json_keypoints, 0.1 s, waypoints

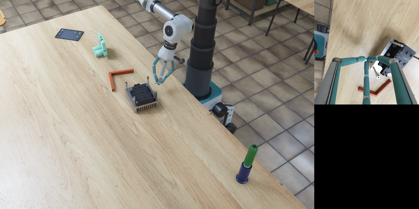R 428 185 62, 22 -5 -97, 96 -19 23, 6, tips 0 -11 199, 8 4 198, -8 4 198. Base. Camera 1099 1177 1141, -39 -58 -72, -84 54 1
{"arm": {"points": [401.6, 190.9, 179.1, 415.9, 187.8, 59.3, 440.7, 182.9, 65.2], "thumb": [0.0, -10.9, 198.8], "index": [7.6, 3.9, 198.3], "middle": [-7.5, 3.9, 198.4]}, "base": [0.0, 0.0, 0.000]}

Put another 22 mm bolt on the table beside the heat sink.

{"arm": {"points": [413.0, 185.8, 142.6, 430.6, 182.3, 23.5, 449.6, 178.4, 28.1], "thumb": [0.0, -8.9, 198.2], "index": [4.7, 1.2, 196.8], "middle": [-5.5, 2.8, 197.2]}, "base": [0.0, 0.5, 0.000]}
